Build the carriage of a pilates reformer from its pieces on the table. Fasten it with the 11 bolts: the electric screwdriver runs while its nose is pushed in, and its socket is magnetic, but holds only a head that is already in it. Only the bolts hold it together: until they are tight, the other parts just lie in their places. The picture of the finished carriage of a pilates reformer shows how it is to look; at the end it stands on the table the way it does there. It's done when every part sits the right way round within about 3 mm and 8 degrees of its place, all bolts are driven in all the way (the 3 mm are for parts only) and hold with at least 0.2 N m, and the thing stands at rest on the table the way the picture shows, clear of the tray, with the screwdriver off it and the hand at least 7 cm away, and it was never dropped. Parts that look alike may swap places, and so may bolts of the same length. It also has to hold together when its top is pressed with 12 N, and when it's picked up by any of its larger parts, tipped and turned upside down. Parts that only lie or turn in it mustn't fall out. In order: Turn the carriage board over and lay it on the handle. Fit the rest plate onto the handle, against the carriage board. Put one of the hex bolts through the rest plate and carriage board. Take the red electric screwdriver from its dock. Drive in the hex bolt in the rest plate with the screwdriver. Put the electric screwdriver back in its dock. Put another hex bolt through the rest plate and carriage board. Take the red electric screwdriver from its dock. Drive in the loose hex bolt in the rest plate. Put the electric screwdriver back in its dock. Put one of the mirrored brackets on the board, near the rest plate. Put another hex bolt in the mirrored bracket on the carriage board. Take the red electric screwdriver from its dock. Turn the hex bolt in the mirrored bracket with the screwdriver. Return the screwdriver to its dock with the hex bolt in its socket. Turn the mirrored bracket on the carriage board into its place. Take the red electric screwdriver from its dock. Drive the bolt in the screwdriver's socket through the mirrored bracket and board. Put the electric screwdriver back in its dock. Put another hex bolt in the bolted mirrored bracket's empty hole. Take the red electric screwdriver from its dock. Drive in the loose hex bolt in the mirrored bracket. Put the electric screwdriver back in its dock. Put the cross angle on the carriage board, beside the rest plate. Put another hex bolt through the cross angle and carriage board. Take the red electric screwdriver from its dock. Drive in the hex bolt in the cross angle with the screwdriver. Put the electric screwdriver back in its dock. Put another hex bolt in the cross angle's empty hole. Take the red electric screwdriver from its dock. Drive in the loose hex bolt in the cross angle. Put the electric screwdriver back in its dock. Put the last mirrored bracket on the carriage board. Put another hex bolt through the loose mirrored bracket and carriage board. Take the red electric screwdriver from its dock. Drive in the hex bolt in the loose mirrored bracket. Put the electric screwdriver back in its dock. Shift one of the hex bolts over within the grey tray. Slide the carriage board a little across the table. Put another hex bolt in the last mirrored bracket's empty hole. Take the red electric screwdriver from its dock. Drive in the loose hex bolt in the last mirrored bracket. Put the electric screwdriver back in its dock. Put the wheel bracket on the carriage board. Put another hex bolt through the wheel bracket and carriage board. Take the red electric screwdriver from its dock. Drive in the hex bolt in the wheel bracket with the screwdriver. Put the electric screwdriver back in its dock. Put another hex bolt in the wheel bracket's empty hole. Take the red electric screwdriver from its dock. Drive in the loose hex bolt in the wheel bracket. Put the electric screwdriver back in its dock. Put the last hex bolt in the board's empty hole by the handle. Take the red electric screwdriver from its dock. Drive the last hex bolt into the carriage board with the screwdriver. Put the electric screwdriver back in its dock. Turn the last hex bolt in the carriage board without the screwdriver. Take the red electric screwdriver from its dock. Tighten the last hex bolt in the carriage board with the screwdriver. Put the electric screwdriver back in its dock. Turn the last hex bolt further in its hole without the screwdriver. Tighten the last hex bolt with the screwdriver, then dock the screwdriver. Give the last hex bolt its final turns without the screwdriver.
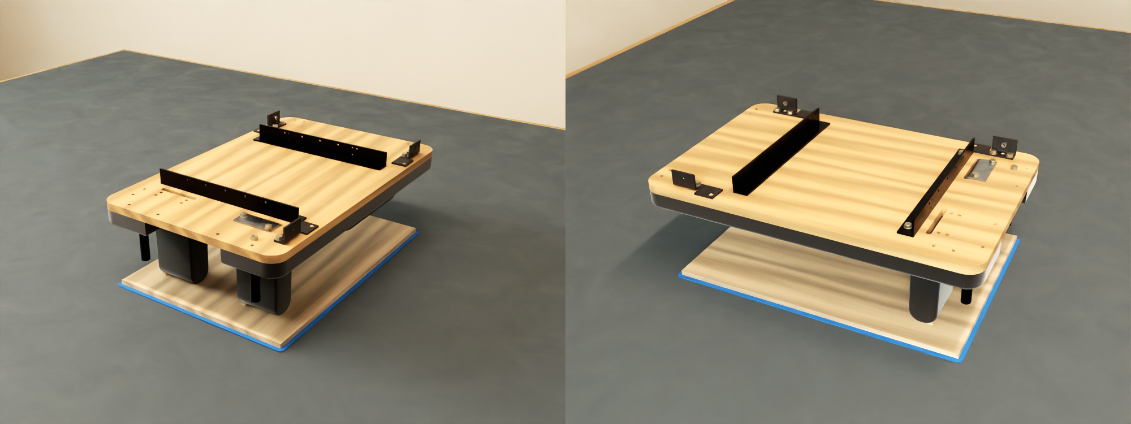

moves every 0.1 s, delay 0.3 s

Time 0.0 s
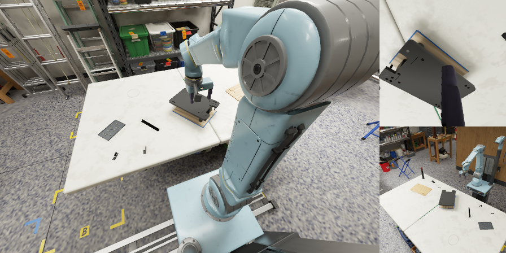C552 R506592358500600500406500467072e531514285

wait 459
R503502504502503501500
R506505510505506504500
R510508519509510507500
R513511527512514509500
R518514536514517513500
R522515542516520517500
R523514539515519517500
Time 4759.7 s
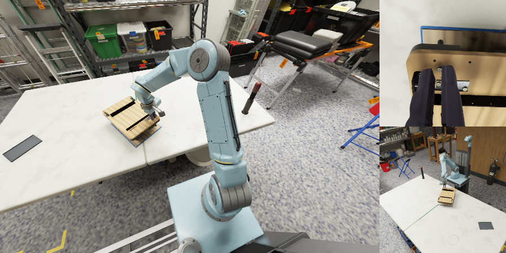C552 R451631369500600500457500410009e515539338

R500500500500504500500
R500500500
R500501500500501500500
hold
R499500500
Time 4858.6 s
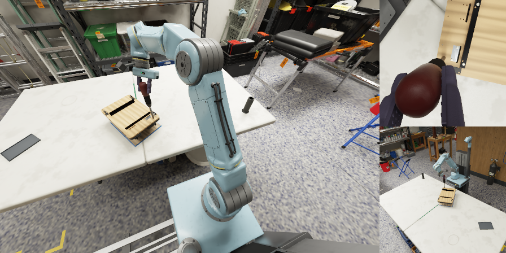C552 R447586370484588455405499531034e507535330

R500499500
R500498499
R499498500
R499499500
hold
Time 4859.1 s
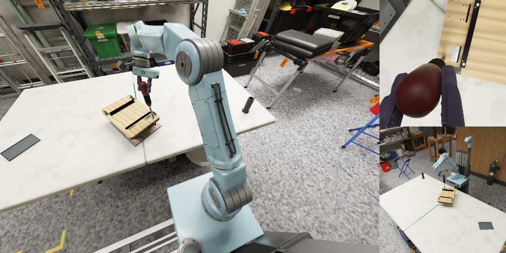C552 R447585370484588455405499531034e507535330

hold
hold
hold
hold
hold
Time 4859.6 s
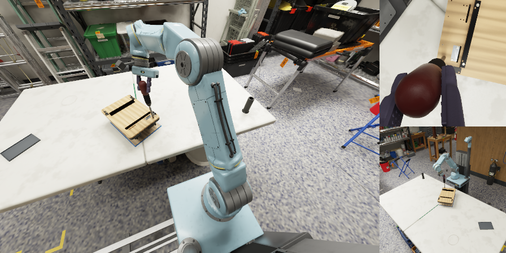C552 R447584369484588455405499531034e507535330

R500499500
hold
hold
hold
hold
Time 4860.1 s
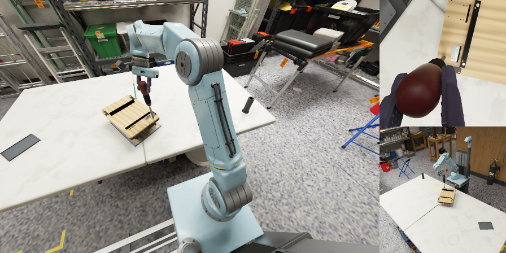C552 R447584369484588455405499531034e507535330

hold
hold
hold
hold
hold
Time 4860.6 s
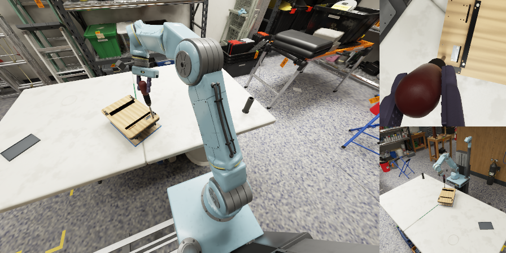C552 R447584369484588455405499531034e507535330

hold
hold
hold
hold
hold
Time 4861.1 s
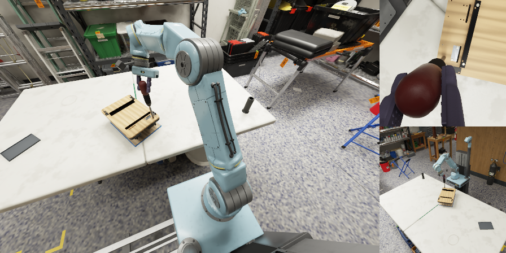C552 R447584369484588455405499531034e507535330

hold
hold
hold
hold
hold
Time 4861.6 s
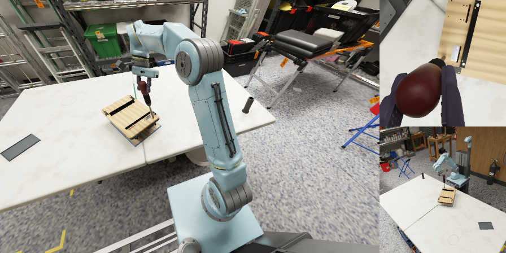C552 R447584369484588455405499531034e507535330

hold
hold
hold
hold
hold
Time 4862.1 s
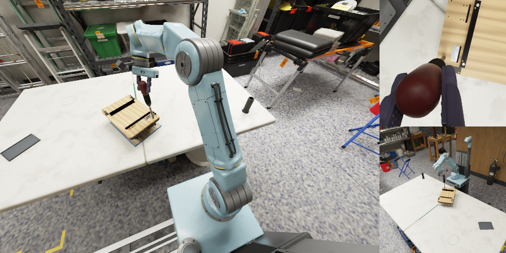C552 R447584369484588455405499531034e507535330

hold
hold
hold
hold
hold
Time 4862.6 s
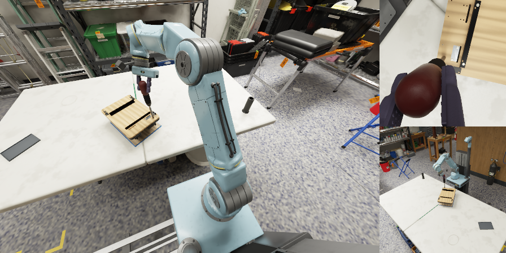C552 R447584369484588455405499531034e507535330

hold
hold
hold
hold
hold
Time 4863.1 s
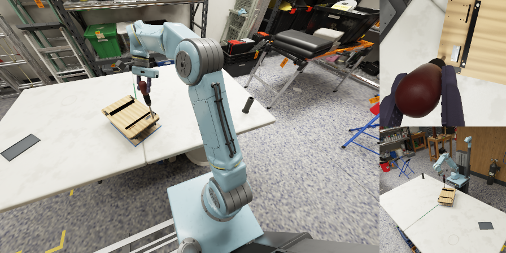C552 R447584369484588455405499531034e507535330

hold
hold
hold
hold
hold
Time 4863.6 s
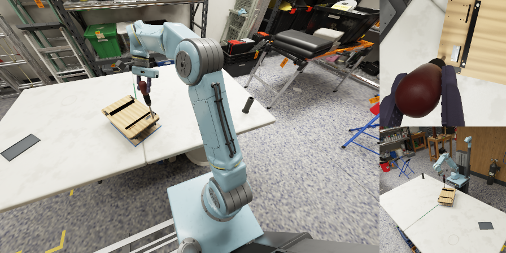C552 R447584369484588455405499531034e507535330

hold
hold
hold
hold
hold
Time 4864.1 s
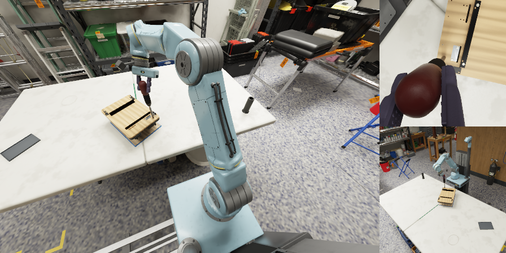C552 R447584369484588455405499531034e507535330

hold
hold
hold
hold
hold
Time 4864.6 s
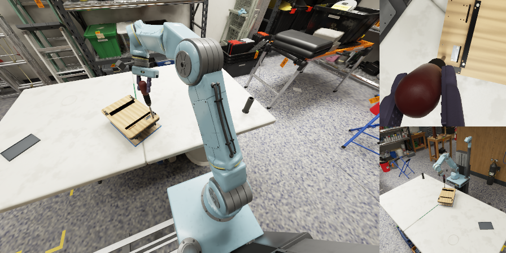C552 R447584369484588455405499531034e507535330

hold
hold
hold
hold
hold
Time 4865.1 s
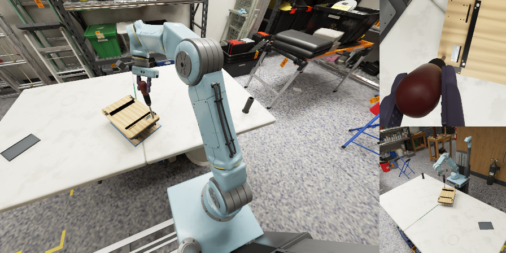C552 R447584369484588455405499531034e507535330

hold
hold
hold
hold
hold
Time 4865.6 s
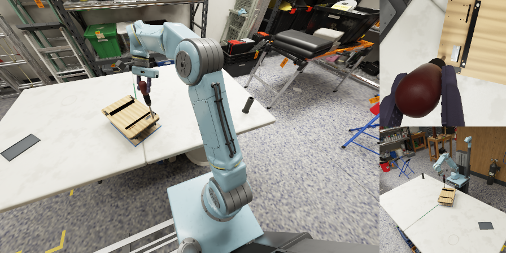C552 R447584369484588455405499531034e507535330

R500498500500499500500
R500497500500497500500
R500496499500496500500
R500496500500497500500
R501496500
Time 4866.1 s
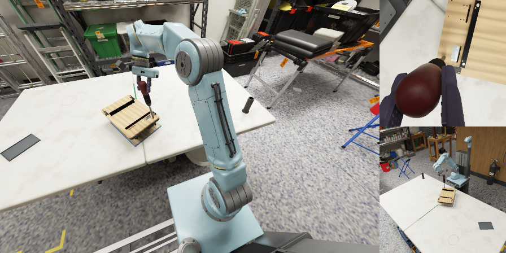C552 R447584369485588455405499531034e507535330

R502496500
R501495500
R500496500
hold
R500498500
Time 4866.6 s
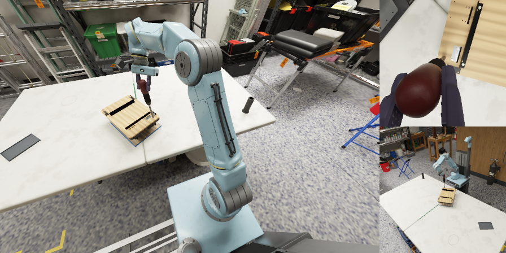C552 R447582369486588455404499527034e507536330

hold
hold
hold
hold
hold
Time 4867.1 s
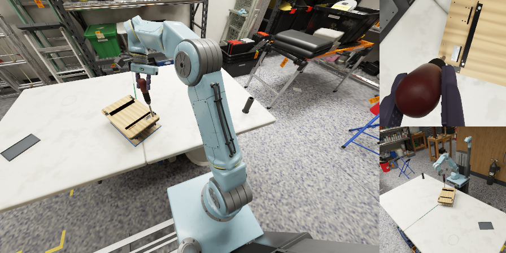C552 R447581369486588455404499527034e507536330

hold
hold
hold
hold
hold
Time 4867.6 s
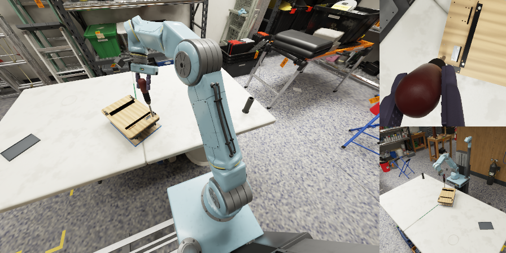C552 R447581369486588455404499527034e507536330

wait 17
R502498501
R504497502
R504497503500501499500
R503497502
hold
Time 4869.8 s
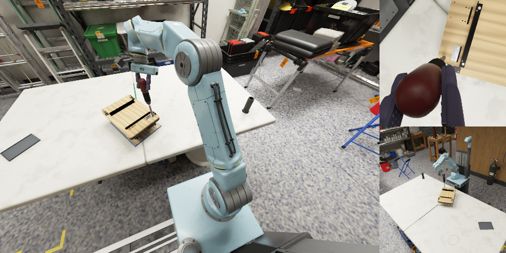C552 R448581369486588455404499527034e507536330

R501498500
hold
hold
hold
hold
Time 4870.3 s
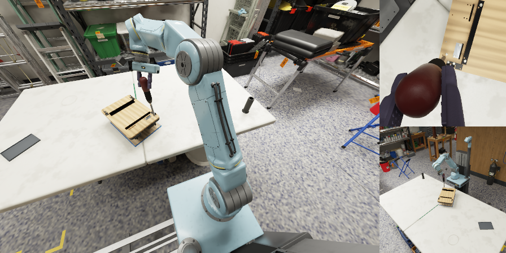C552 R449580370487588455404500528034e507536331

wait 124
R500494500500501500500
R499487499500502499500
R495487493502508498500
R488493486504515497500
R484496480505521496500
R481499478504525496500
R479500476504527497500
